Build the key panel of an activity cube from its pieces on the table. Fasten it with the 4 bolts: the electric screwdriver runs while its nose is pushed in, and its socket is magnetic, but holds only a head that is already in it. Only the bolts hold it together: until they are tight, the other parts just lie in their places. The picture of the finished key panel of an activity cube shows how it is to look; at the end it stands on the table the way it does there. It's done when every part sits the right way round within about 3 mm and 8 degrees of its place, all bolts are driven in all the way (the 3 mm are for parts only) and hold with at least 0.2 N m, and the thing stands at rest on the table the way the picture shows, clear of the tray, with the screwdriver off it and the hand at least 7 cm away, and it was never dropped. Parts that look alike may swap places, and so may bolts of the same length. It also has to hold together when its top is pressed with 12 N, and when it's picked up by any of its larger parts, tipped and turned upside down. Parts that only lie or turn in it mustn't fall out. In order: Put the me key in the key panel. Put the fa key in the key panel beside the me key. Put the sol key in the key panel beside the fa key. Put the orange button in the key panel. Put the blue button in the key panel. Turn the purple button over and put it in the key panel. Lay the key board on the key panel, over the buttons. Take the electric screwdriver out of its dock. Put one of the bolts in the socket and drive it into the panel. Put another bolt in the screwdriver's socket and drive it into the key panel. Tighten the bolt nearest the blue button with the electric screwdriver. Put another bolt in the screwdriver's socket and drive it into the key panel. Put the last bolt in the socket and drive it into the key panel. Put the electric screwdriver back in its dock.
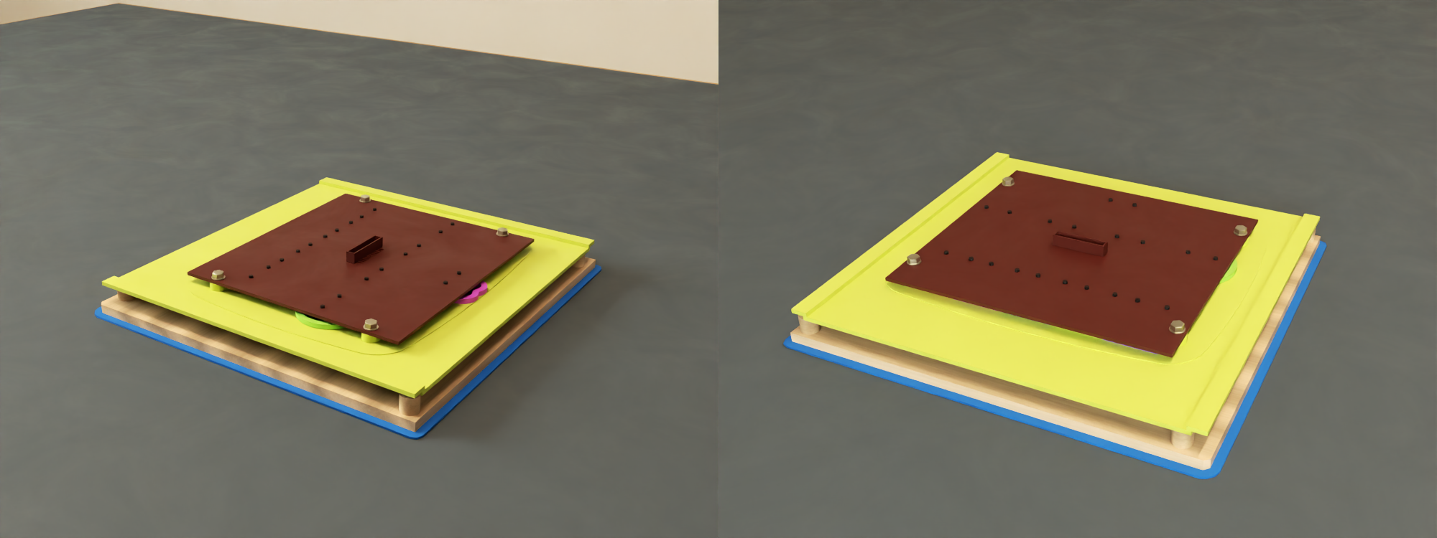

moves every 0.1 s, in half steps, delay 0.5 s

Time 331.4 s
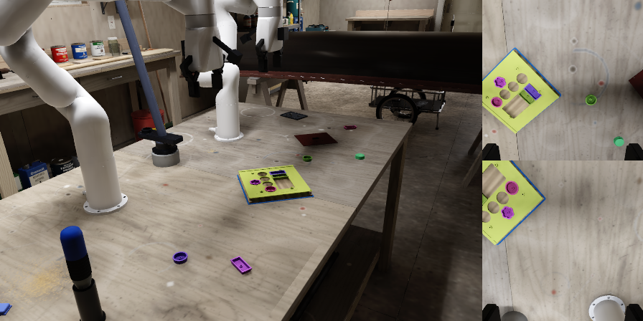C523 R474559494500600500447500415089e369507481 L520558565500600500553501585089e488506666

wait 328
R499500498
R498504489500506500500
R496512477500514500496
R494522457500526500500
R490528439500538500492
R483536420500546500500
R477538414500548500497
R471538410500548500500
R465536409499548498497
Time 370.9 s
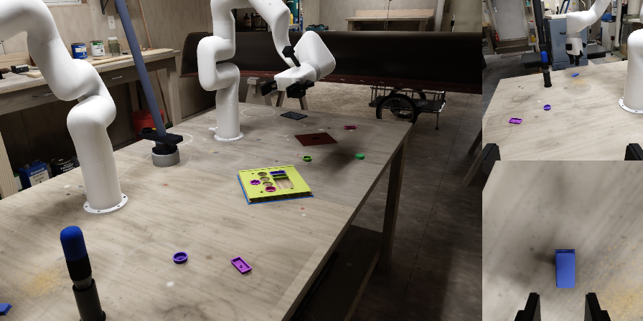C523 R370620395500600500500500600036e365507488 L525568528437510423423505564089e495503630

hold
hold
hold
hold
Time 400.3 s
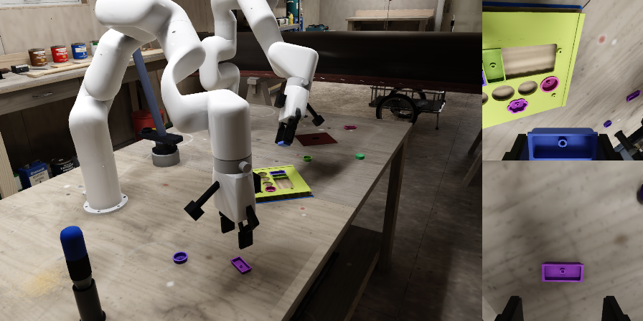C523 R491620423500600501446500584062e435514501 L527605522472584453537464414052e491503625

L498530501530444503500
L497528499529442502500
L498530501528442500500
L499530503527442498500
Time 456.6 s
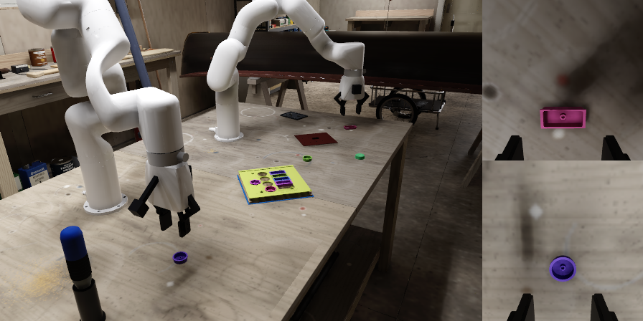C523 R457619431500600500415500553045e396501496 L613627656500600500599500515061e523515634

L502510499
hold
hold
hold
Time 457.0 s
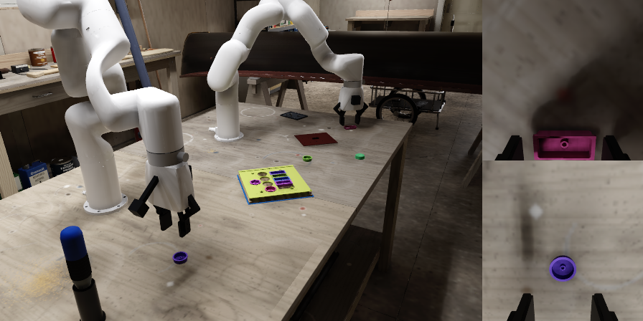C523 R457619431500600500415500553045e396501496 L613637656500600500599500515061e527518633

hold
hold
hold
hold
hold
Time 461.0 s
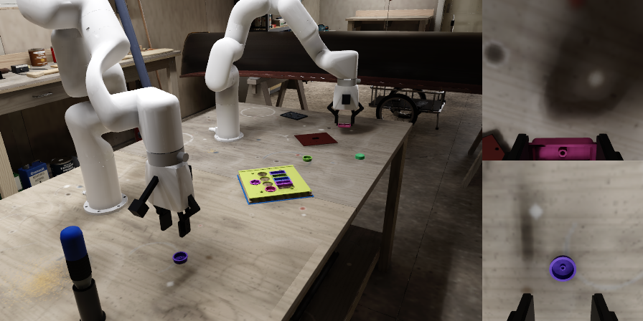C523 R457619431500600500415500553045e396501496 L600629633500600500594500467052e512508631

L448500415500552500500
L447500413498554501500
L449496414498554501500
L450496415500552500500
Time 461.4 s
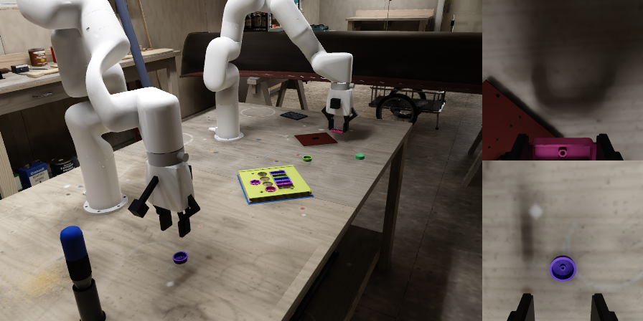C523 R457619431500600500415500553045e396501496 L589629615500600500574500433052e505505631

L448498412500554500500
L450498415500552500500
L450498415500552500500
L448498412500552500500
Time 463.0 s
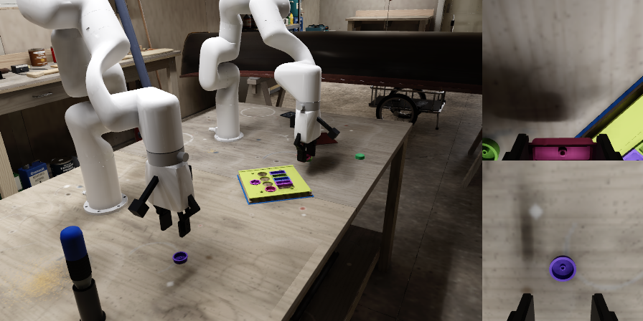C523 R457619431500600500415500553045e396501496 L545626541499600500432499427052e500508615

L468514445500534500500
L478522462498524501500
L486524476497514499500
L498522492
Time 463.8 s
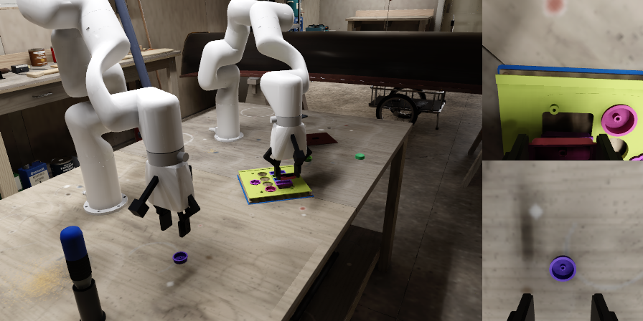C523 R457619431500600500415500553045e396501496 L528629511499600500402499481052e506517601

hold
hold
hold
hold
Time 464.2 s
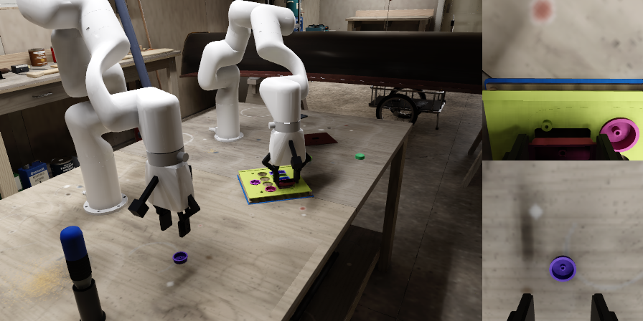C523 R457619431500600500415500553045e396501496 L527632511500600499402500483052e506518600

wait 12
L500502500
L502506499
L502508499
hold
hold
L500500500
hold
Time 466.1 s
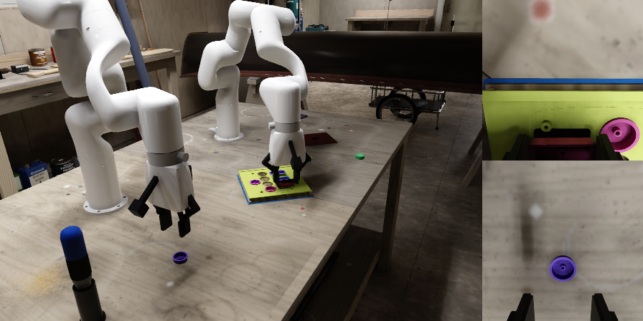C523 R457619431500600500415500553045e396501496 L528632511500600499402500483052e506518600

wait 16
L500502500
L500506500
L500510500
hold
L500502500
hold
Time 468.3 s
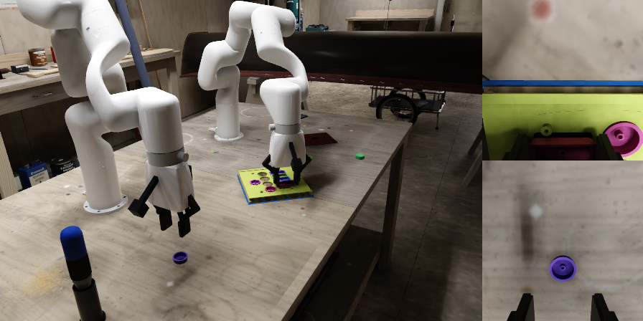C523 R457619431500600500415500553045e396501496 L528633511500600499402500483052e506518600

hold
hold
hold
hold
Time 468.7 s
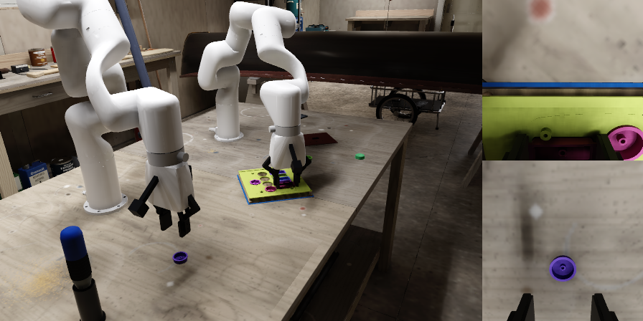C523 R457619431500600500415500553045e396501496 L528634511500600499402500483052e507519599

hold
hold
hold
hold
hold
hold
hold
hold
hold
hold
hold
hold
hold
hold
hold
hold
hold
hold
hold
hold
hold
hold
L500502500
L500504500
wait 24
L500500500500500500514
L500500500500500500505
hold
hold
hold
hold
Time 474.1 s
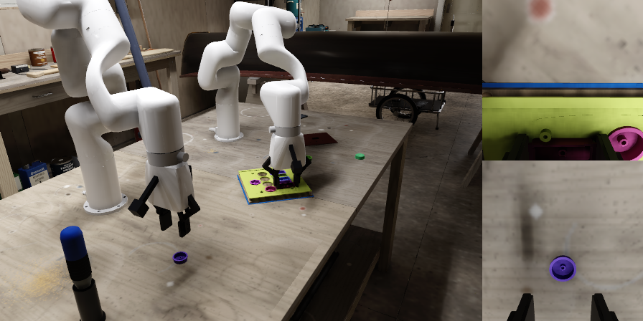C523 R457619431500600500415500553045e396501496 L528635511500600499402500483052e507519599

hold
hold
hold
hold
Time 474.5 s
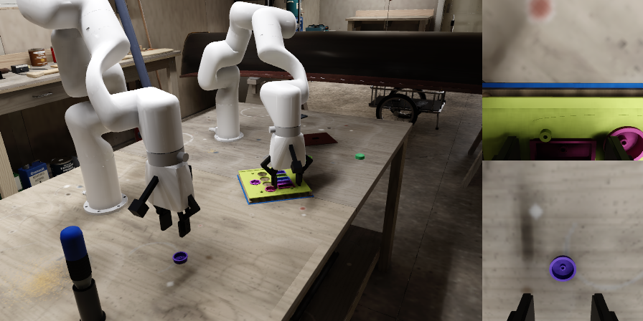C523 R457619431500600500415500553045e396501496 L528635511500600499402500483066e507519599

hold
hold
hold
hold
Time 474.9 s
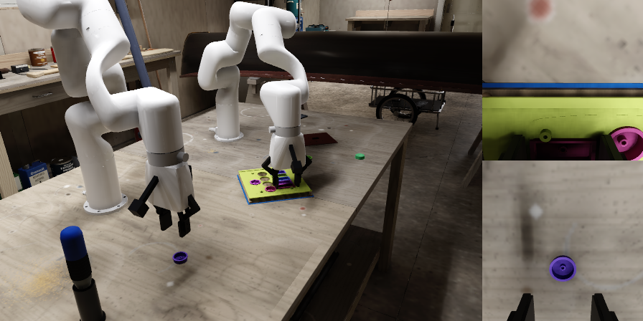C523 R457619431500600500415500553045e396501496 L528635511500600499402500483057e507519599

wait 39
L500496500
L500490500
L501478506500498500500
L505470513500496500503
L515466530500490500503
L523468551501484502496
L534472570500478500500
L539476582500474500491
L539482591501472502500
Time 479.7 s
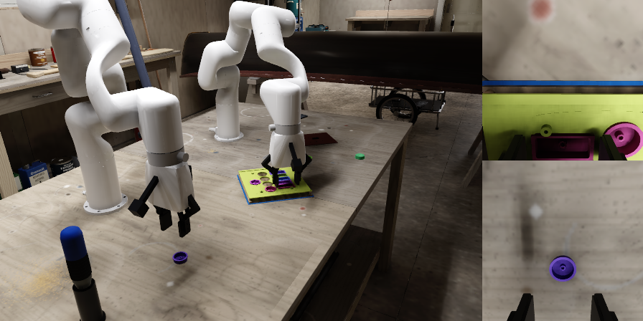C523 R457619431500600500415500553045e396501496 L528631512500600499402500482057e506517601

L544480595501472502496
L542480591500472500500
L540482588500472500500
L545482592501470502500
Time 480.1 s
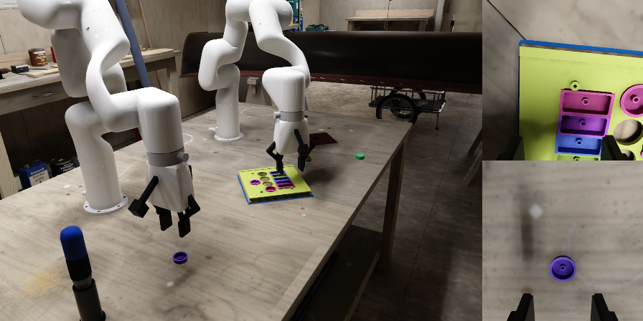C523 R457619431500600500415500553045e396501496 L533625523500600499405500469058e502510611

L545482592501472502496
L540482588502474499500
L541480590502472499500
L543480589500472500500
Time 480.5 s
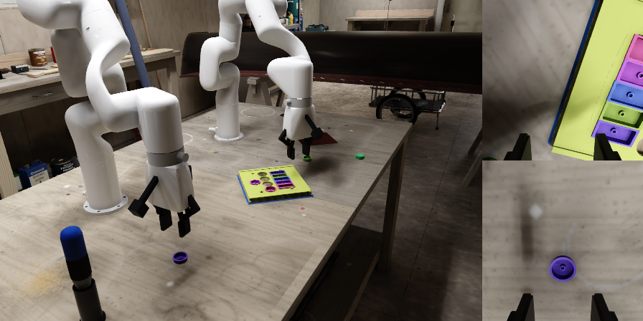C523 R457619431500600500415500553045e396501496 L542621543500600499413500450050e496504622

L544482590501470502500
L536484581501474502500
L535484575500478500500
L528488560500482500500
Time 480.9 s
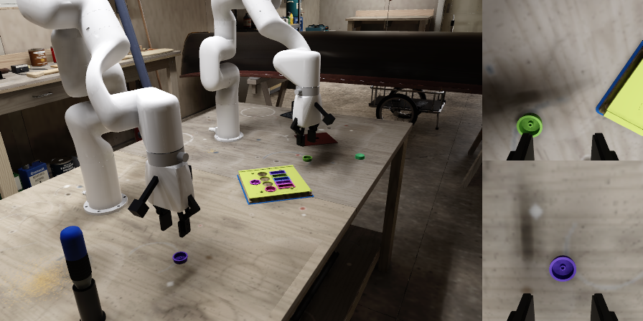C523 R457619431500600500415500553045e396501496 L551617562500600499426500433046e489502631

L518492538503488501500
L509496520503494501500
hold
hold
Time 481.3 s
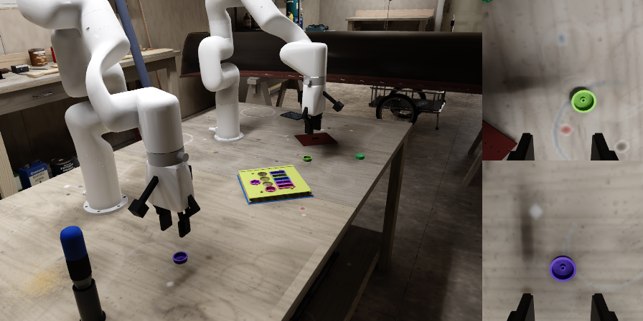C523 R457619431500600500415500553045e396501496 L560613581500600499441499419046e484501636

hold
hold
L500500500
hold
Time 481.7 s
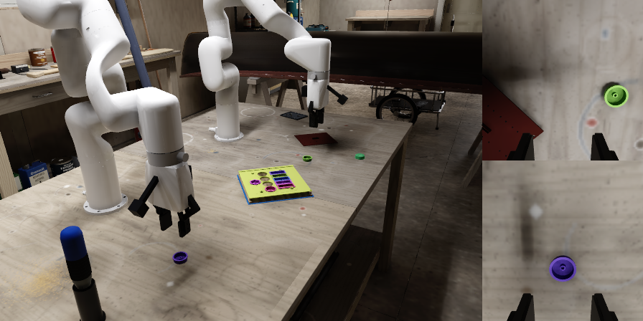C523 R457619431500600500415500553045e396501496 L564611588500600500447499415046e484501637

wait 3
R500502500
R501510502
R501522502
R501538502
R501552502
R500558504
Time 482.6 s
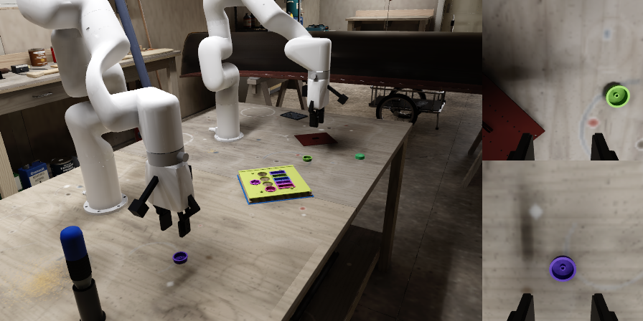C523 R457619431500600499415501553045e396501496 L564611588500600500447500415046e484501637

R502552503
R501542502
R499530503
R500516500
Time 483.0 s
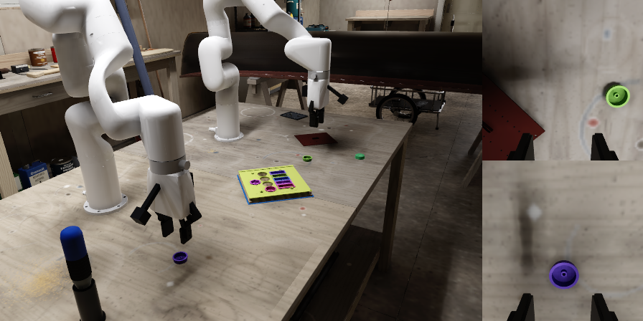C523 R458626431500600500415500553045e401502492 L564611588500600500447500415046e484501637

R500512500
hold
hold
hold
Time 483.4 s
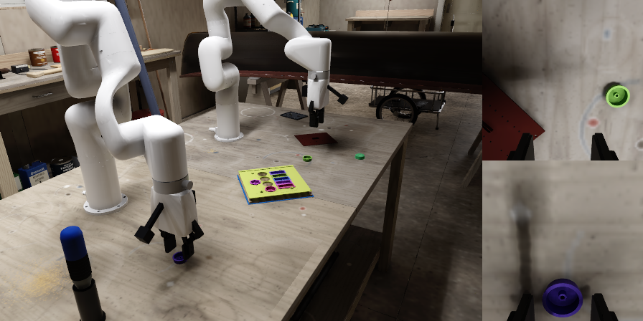C523 R458635432500600500415500553045e406503486 L564611588500600500447500415046e484501637

hold
hold
hold
hold
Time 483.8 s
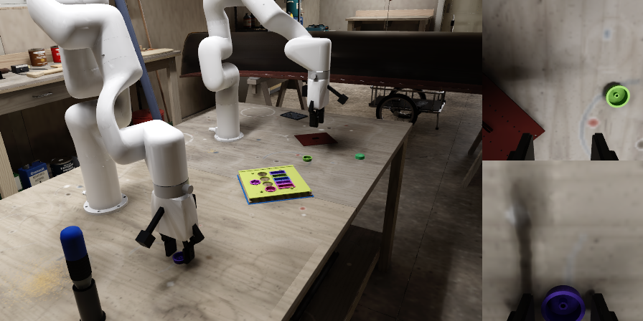C523 R458637432500600500415500553045e407504485 L564611588500600500447500415046e484501637

hold
hold
R500500500500500500481
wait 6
R498500501500500500490
hold
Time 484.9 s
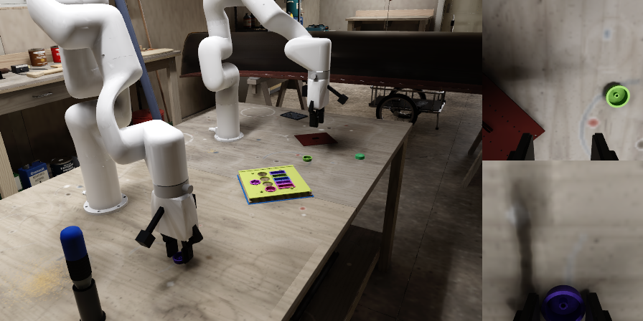C523 R458637432500600500415500553034e407504485 L564611588500600500447500415046e484501637

R500500500
hold
hold
hold
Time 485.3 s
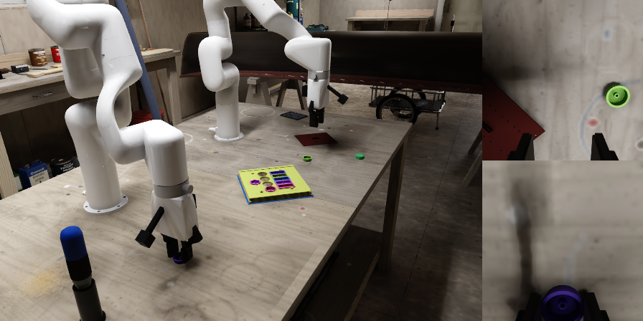C523 R458637432500600500415500553034e407503486 L564611588500600500447500415046e484501637

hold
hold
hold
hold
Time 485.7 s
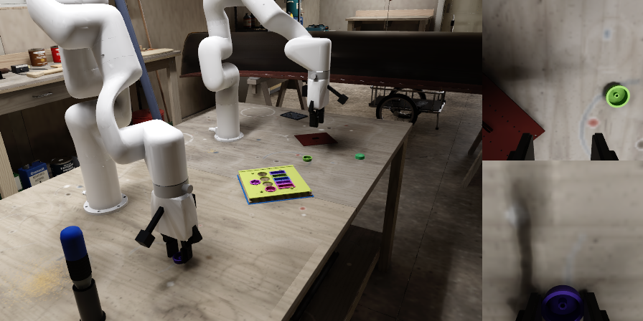C523 R458637432500600500415500553034e407503486 L564611588500600500447500415046e484501637

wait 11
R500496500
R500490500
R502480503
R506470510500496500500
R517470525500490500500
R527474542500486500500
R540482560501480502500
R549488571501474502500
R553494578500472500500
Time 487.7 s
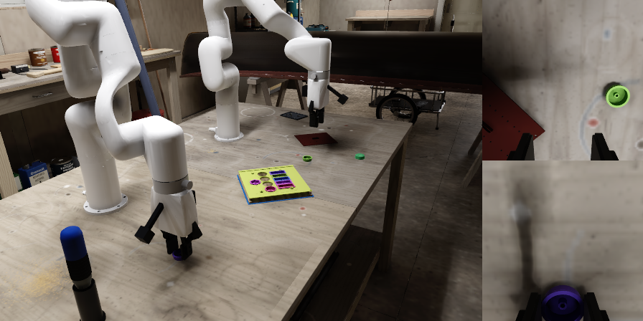C523 R458633433501600499415501552034e404502488 L564611588500600500447500415046e484501637

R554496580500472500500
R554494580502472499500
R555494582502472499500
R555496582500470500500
